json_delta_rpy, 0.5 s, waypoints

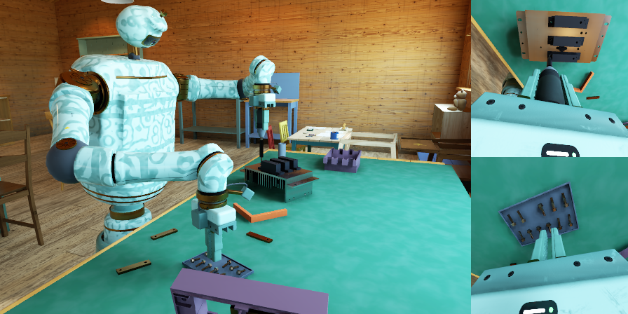R 539 -314 51, 0 0 -100, 88 -48 0, 9. L 439 267 256, 0 -1 -100, 80 -60 0, 37. Base. Camera 880 -937 445, -40 88 -23, 91 41 -1

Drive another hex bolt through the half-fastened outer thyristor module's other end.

{"right": {"position": {"x": -4.3, "y": -5.9, "z": -23.5}, "rotation": {"roll": 0.5, "pitch": 0.1, "yaw": 1.0}, "grip": 0.09}, "left": {"position": {"x": 1.8, "y": 0.2, "z": -14.7}, "rotation": {"roll": 0.0, "pitch": 0.1, "yaw": 0.0}, "grip": 0.25}, "base": {"forward": 0.0, "left": 0.1, "turn_left": 0.0}}
